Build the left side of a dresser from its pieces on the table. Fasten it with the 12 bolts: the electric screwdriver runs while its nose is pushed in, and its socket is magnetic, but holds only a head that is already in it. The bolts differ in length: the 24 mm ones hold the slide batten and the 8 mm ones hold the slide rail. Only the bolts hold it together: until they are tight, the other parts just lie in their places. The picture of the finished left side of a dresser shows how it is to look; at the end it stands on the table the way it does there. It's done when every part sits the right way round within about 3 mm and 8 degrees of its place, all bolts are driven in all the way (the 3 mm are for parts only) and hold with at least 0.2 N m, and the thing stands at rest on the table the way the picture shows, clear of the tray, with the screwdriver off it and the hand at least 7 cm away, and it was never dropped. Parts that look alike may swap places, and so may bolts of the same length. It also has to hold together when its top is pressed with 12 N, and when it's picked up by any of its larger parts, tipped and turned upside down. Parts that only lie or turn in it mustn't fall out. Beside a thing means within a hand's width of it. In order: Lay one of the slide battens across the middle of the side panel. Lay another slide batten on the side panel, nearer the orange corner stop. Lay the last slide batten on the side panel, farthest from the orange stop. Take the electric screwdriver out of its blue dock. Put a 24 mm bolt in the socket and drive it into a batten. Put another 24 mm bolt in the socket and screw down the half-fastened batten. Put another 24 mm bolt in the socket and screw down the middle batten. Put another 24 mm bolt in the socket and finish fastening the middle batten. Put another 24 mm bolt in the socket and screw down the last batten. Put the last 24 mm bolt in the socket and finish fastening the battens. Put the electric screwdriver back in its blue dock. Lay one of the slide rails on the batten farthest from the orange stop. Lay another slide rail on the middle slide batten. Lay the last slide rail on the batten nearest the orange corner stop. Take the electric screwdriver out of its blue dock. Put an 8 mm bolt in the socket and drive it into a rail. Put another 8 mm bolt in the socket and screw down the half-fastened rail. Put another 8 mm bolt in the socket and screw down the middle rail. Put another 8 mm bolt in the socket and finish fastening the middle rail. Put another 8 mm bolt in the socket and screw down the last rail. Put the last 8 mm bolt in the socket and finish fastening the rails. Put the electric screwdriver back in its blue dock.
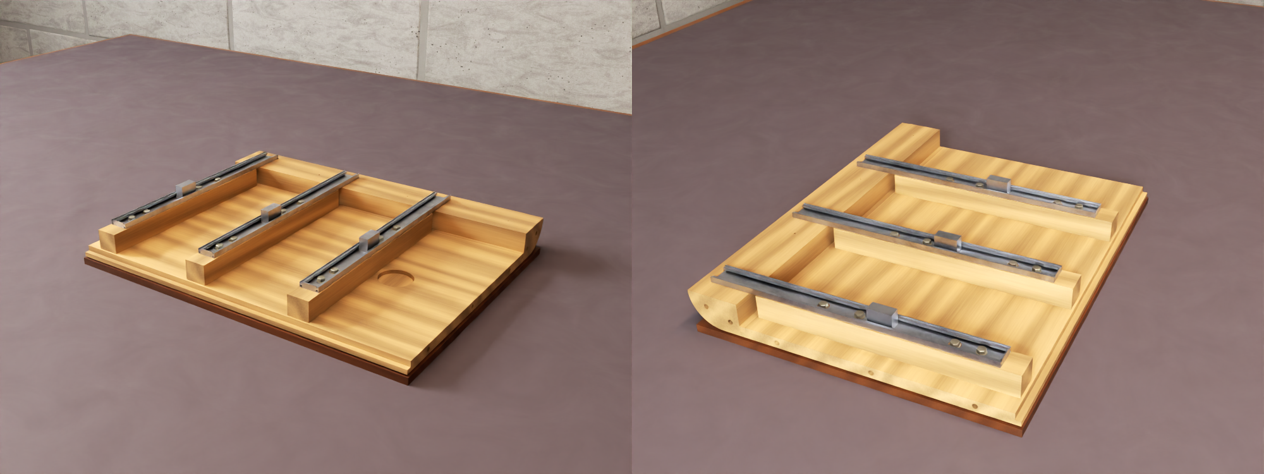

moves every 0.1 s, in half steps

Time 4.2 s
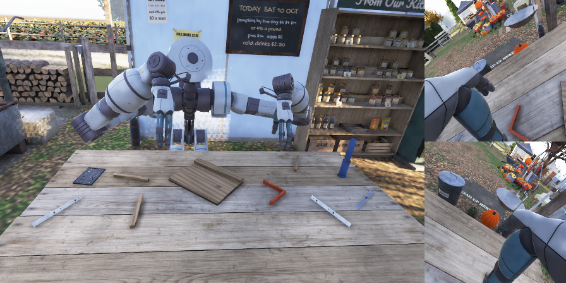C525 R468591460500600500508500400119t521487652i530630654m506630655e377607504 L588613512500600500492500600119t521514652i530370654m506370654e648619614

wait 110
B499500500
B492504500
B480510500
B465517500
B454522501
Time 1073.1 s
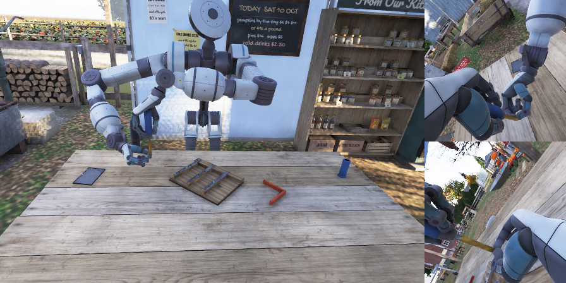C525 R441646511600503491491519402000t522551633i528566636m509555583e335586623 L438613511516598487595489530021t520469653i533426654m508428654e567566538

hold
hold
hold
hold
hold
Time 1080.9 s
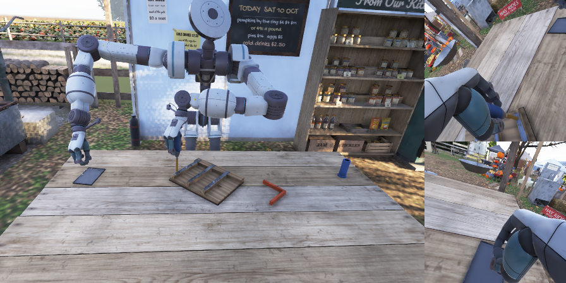C525 R353668523525596489488492401000t524552632i528565635m509556579e329540637 L468643526519598503541489590021t521469653i533426654m509427654e586584545

R415524514510498539500
R427528510508498533500
R446536506506498524500 L499500502t501474492
R469534503502498516500
R487530499501500507500
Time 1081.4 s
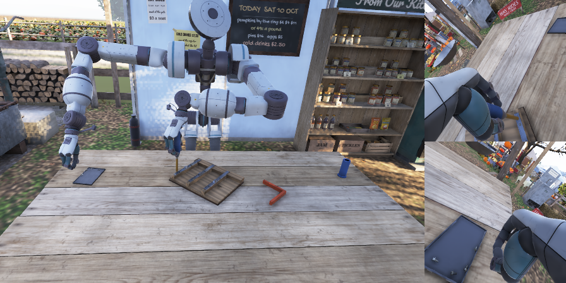C525 R335676526501600495492495400000t524552632i528565635m509556579e329543636 L468643526519598503542489590022t521469653i533426654m509427655e586584546

R499518497
hold
hold
hold
hold
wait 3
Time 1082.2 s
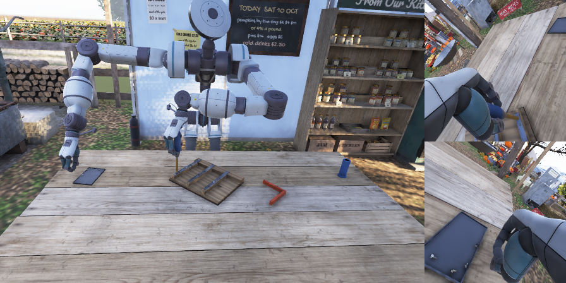C525 R335678526500600495492495400000t524552632i528565635m509556579e329545635 L468643526519598503542489590021t521469653i533426654m509427655e586584546

hold
hold
hold
hold
hold
hold
Lm499512495
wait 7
L499498497498500499500
L496498494499500497500
L495500496
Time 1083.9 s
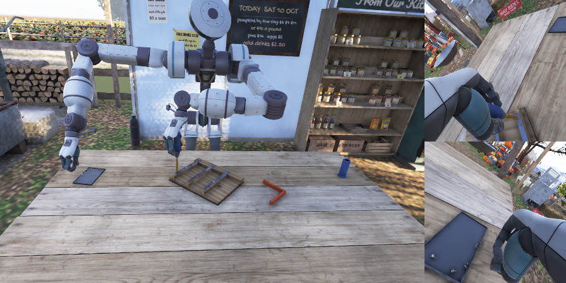C525 R335678526500600495492495400000t524552632i528565635m509556579e329545635 L468643525520598503541489590021t521469653i533426654m508427655e585584545

L496502499
L500504500
L501504498
hold
L498502499
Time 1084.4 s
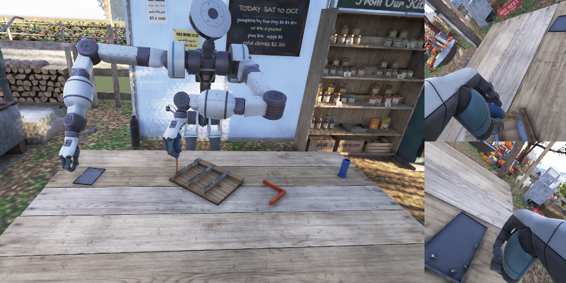C525 R335678526500600495492495400000t524552632i528565635m509556579e329545635 L468645525520598503541489590021t521469653i533426654m508427655e584585545

L497502501
L499504502e499496497
hold
hold
R501500498
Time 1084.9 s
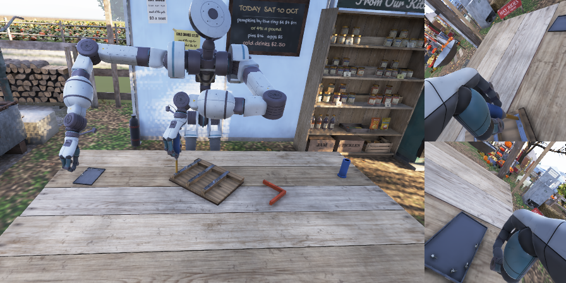C525 R335678526500600495492495400000t524552632i528565635m509556579e329545635 L468645525520598502541489590021t521469653i533426654m508428655e584584545

hold
hold
hold
L500500500
L501498498
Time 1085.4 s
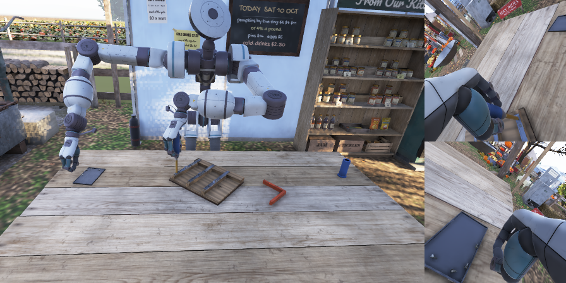C525 R335678526500600495492495400000t524552632i528565635m509556579e329546635 L468645525520598502541489590021t521469653i533426654m508428655e584584545

L503498499
L504498500
hold
L504498501
L501498503
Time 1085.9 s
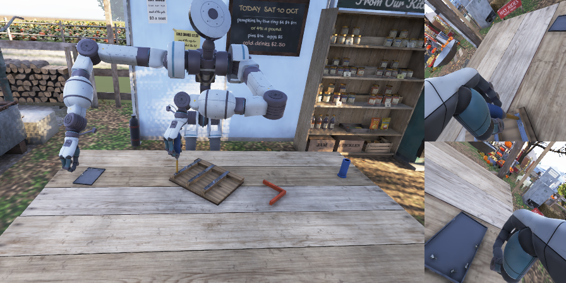C525 R335678526500600495492495400000t524552632i528565635m509556579e329545635 L468645525520598503541489590021t521469653i533426654m508428655e585584545

L499498504
L495498502
L495498502
L496498500
L496498499
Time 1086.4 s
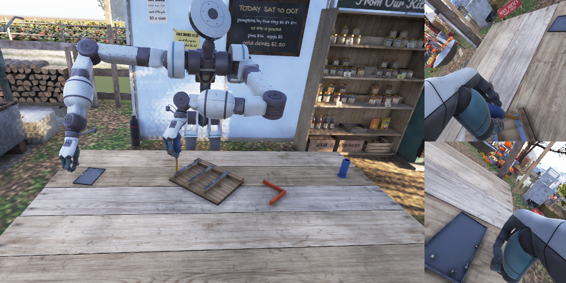C525 R335678526500600495492495400000t524552632i528565635m509556579e329545635 L468645525520598503541489590021t521469653i533426654m508428655e584584545

L497498497
hold
L501498496
L503498497
L505498498
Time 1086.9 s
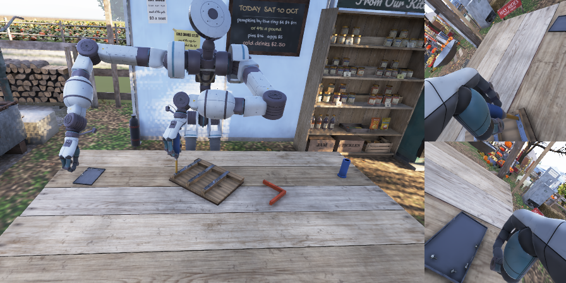C525 R335678526500600495492495400000t524552632i528565635m509556579e329545635 L468645525520598503541489590021t521469653i533426654m508428655e584584545

L504498500
L504498501
L503496503
L500498504
hold
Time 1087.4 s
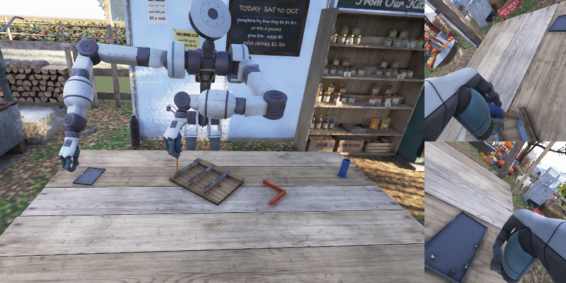C525 R335678526500600495492495400000t524552632i528565635m509556579e329545635 L468645525520598503541489590021t521469653i533426654m508428655e585584545

L497500501
L498500499
L498500499
hold
hold
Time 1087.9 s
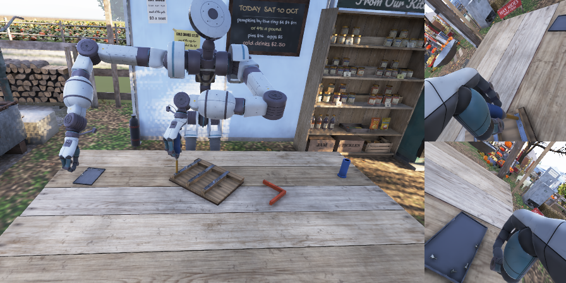C525 R335678526500600495492495400000t524552632i528565635m509556579e329546635 L468645525520598503541489590021t521469653i533426654m508428655e585585545

hold
hold
hold
hold
L501500498
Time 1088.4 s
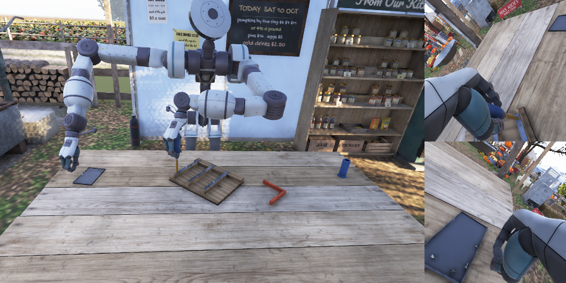C525 R335678526500600495492495400000t524552632i528565635m509556579e329546635 L468645525520598503541489590021t521469653i533426654m508428655e585585545

L500500496
L502500501
L503500508
L500500506
L494500498
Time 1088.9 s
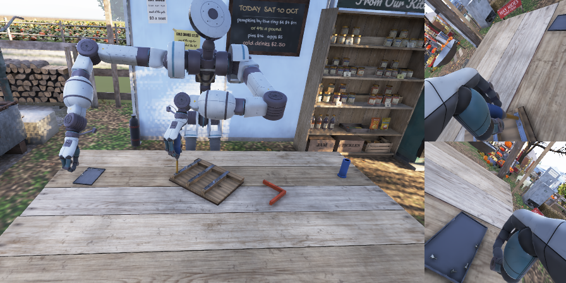C525 R335678526500600495492495400000t524552632i528565635m509556579e329546635 L468646525520598503541489590021t521469653i533426654m508428655e585585545

L493498495
L500500496
L504498500
L504500501
L496500505
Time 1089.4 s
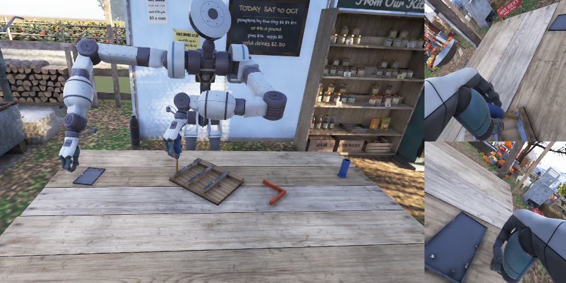C525 R335678526500600495492495400000t524552632i528565635m509556579e329546635 L468646525520598503541489590021t521469653i533426654m508428655e585585545

L495500502
L497500497
L503500493e503494499
L501502496
L502502501
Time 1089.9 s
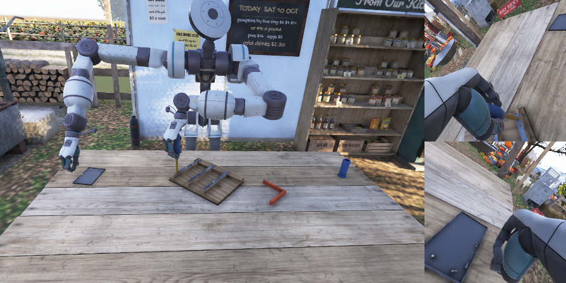C525 R335678526500600495492495400000t524552632i528565635m509556579e329546635 L468646525520598503541489590021t521469653i533426654m508428655e584585545

hold
L499504502
hold
hold
hold
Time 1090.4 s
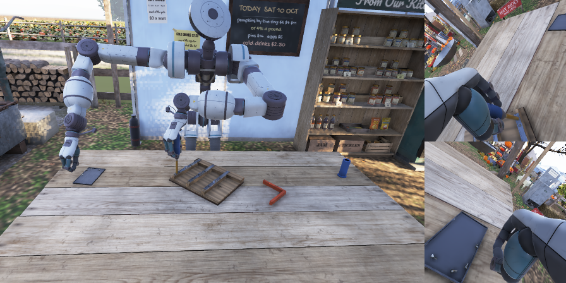C525 R335678526500600495492495400000t524552632i528565635m509556579e329546635 L468646525520598503541489590021t521469653i533426654m508428655e584585545

hold
hold
L499504502
hold
hold
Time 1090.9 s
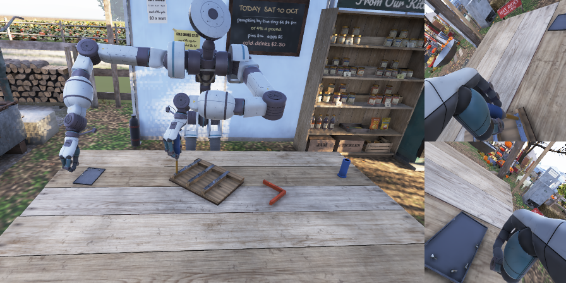C525 R335678526500600495492495400000t524552632i528565635m509556579e329546635 L468646525520598503541489590021t521469653i533426654m508428655e584585545

hold
hold
hold
hold
hold
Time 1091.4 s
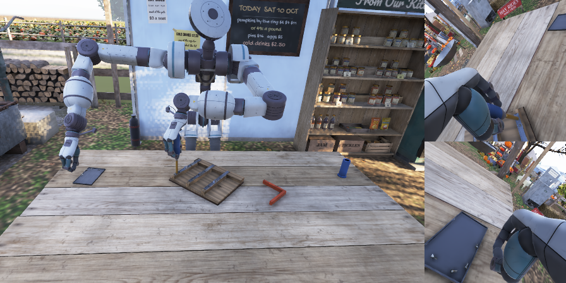C525 R335678526500600495492495400000t524552632i528565635m509556579e329546635 L468646525520598503541489590021t521469653i533426654m508428655e584585545

L500506500
hold
R500500500 L500506500
hold
L500506500
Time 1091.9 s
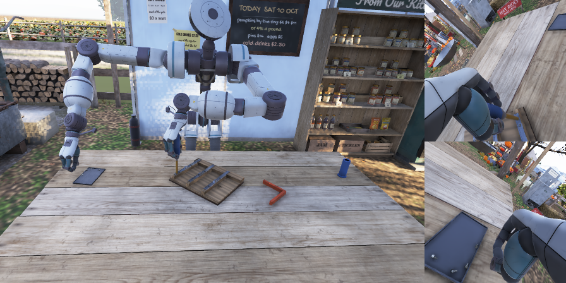C525 R335678526500600495492495400000t524552632i528565635m509556579e329545635 L468646525520598503541489590021t521469653i533426654m508428655e584585545

hold
hold
hold
Li498512496
hold
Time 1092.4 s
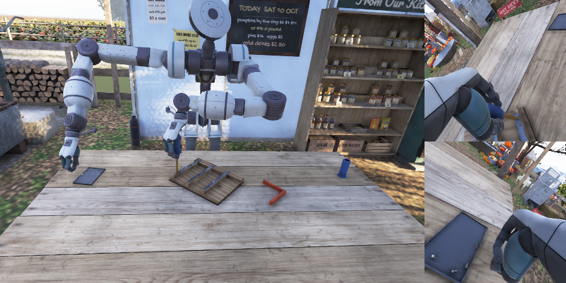C525 R335678526500600495492495400000t524552632i528565635m509556579e329545635 L468646525520598503541489590021t521469653i533426654m508428655e584585545

L500506500
hold
L502508501
L500508500
Lm500512494
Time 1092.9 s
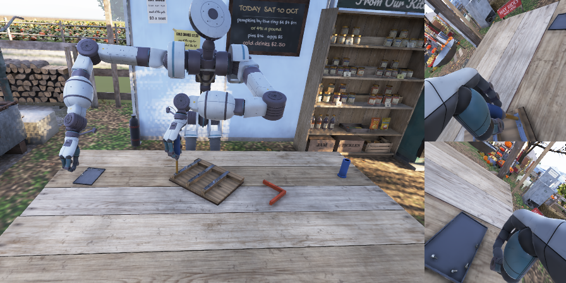C525 R335678526500600495492495400000t524552632i528565635m509556579e329545635 L468646525520598503541489590021t521469653i533426654m508428655e584585545

hold
L500508500
L499508502
Lm499511495
L501506503
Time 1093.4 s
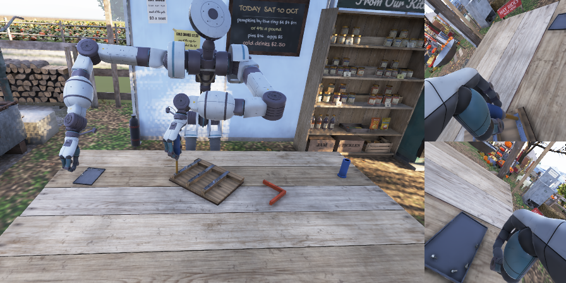C525 R335678526500600495492495400000t524552632i528565635m509556579e329545635 L468647525520598503541489590021t520469653i533426654m509428654e584585545

hold
hold
Lt502474493
hold
L501508503
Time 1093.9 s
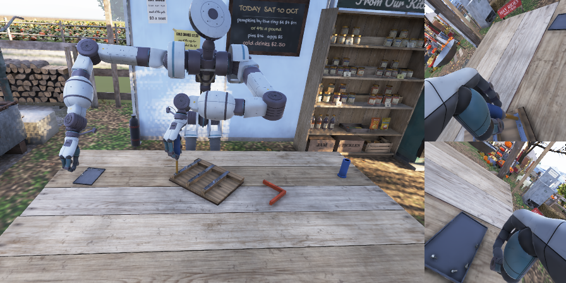C525 R335678526500600495492495400000t524552632i528565635m509556579e329545635 L468647525520598502541489590021t520469653i533426654m509428654e584585545

hold
L502510501
hold
L501508498
hold
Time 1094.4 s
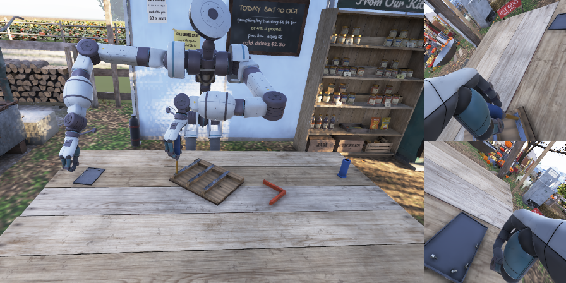C525 R335678526500600495492495400000t524552632i528565635m509556579e329545635 L468647525520598503541489590021t520469653i533427654m509428654e585586546

hold
Lt503473492
hold
hold
hold
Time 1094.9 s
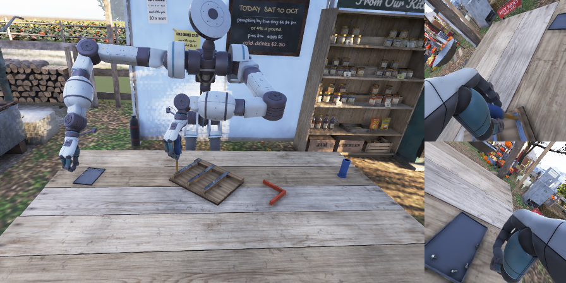C525 R335678526500600495492495400000t524552632i528565635m509556579e329545635 L468647525520598503541489590021t521469653i533426654m509428654e585586546

hold
hold
hold
hold
hold
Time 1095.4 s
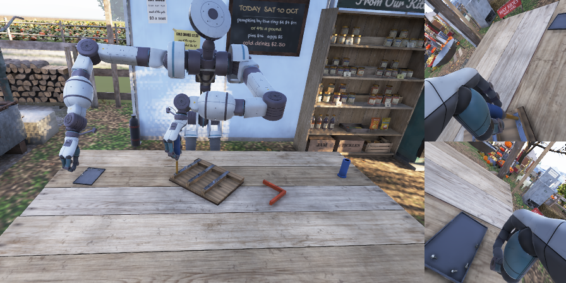C525 R335678526500600495492495400000t524552632i528565635m509556579e329545635 L468647525520598503541489590021t521469653i533426654m509428654e585586545

hold
L500508500
hold
L500508500
hold
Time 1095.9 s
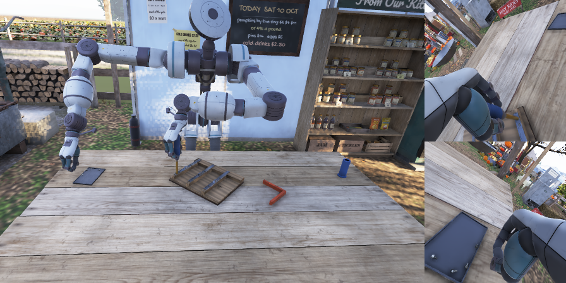C525 R335678526500600495492495400000t524552632i528565635m509556579e329545635 L468647525520598503541489590021t521469653i533426654m509428654e585586546

hold
hold
hold
hold
hold
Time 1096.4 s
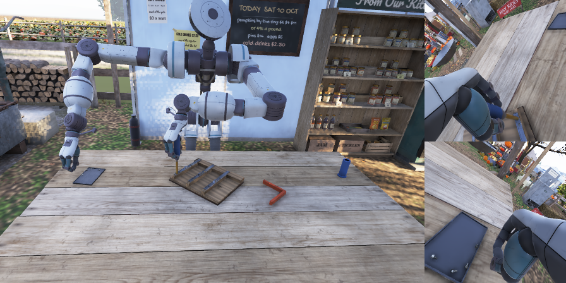C525 R335678526500600495492495400000t524552632i528565635m509556579e329545635 L468647525520598503541489590021t521469653i533426654m509428654e585586546

hold
Lt495474493i498514495
Lt492475492m500508496
hold
Lt499474492
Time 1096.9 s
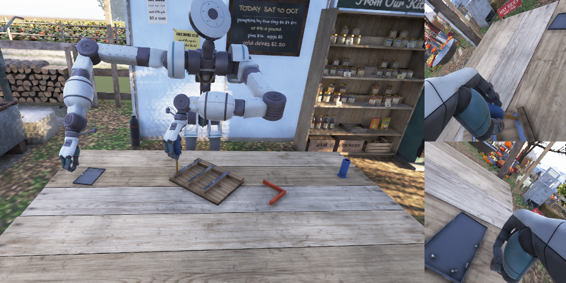C525 R335678526500600495492495400000t524552632i528565635m509556579e329545635 L468647525520598503541489590021t521469653i533426654m509428654e584586546

L500504500500498500500
L503502499500494500500
L503500499500490500500
L500496500500490500500
L499494502498488499500
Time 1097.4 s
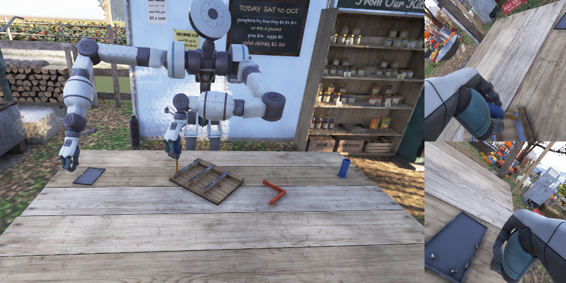C525 R335678526500600495492495400000t524552632i528565635m509556579e329545635 L468647525519598505535489593021t521469653i533426654m509428654e584587545

L500494500498486499500m499511495e486496497
L500492500500488500500
L498490499500500500500
L497490501500510500500
L500490500500516500500
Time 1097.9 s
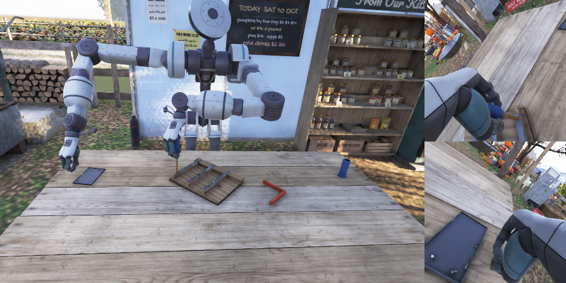C525 R335678525500600495492495400000t524552632i528565635m509556579e329545635 L468646525519598504533489594021t521469653i533426654m508428654e582586545

L502496501500514500500
L500496500500502500500
L500494500500492500500
L498494499500492500500
L498494499500494500500
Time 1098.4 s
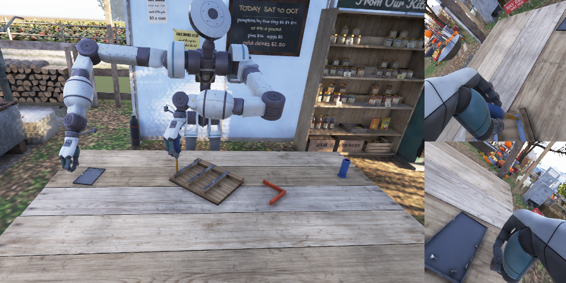C525 R335678526500600495492495400000t524552632i528565635m509556579e329545635 L468644525519598504534490593021t521469653i533426654m508428654e583585545

L500492500
hold
hold
L500498500
hold
hold
hold
hold
hold
hold
hold
hold
hold
hold
hold
hold
hold
Lt500474492
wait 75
Lt499474493
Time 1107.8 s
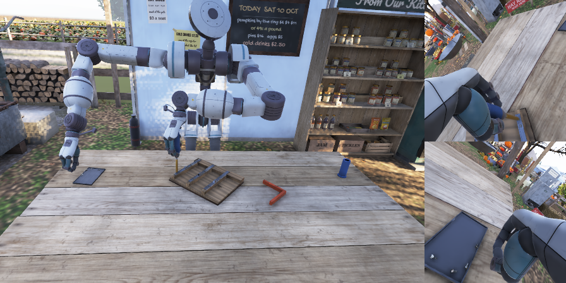C525 R335678526500600495492495400000t524552632i528565635m509556579e329545635 L468644525519598504533489594021t521469653i533426654m508428654e583585545

hold
hold
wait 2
Lm500511495
Lt501474492
hold
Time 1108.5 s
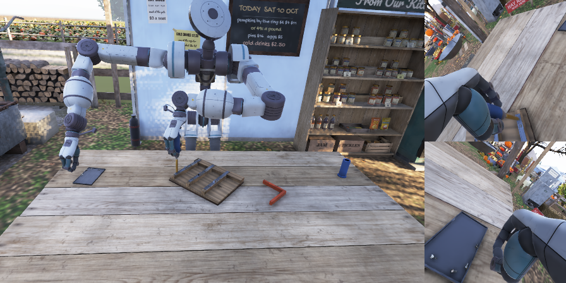C525 R335678526500600495492495400000t524552632i528565635m509556579e329545635 L468644525519598504533489594021t520469653i533426654m509428654e583585545

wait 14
Lt502474492
hold
R500498500 Li498513495
R500494500
R498488499
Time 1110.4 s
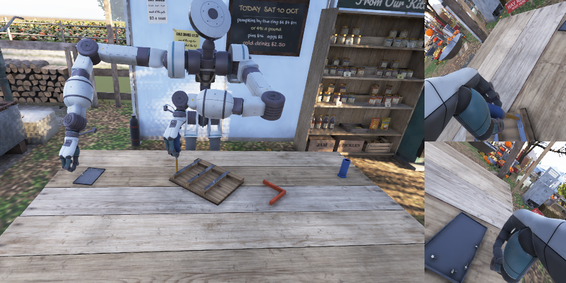C525 R335678526500600495492495400000t524552632i528565635m509556579e329545635 L468644525519598504533489594021t521469653i534426654m509428654e583585545

R497480501
R499472502499500502500
R500466500497500501500
R498462499e503466503
R498460499498500499500
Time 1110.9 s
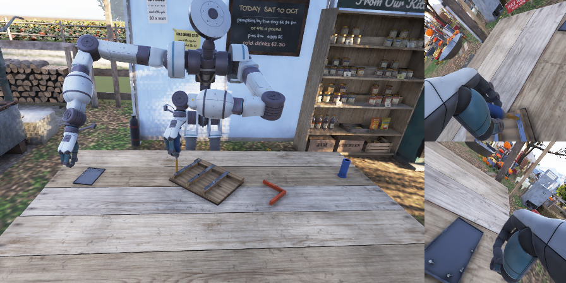C525 R334671525499600494492494401000t524552632i528565635m509556579e329539637 L468644525519598504533489594021t521469653i534426654m509428654e583585545

R500458500497500501500
R503462499
R500460500
R502466501498500499500
R504470501
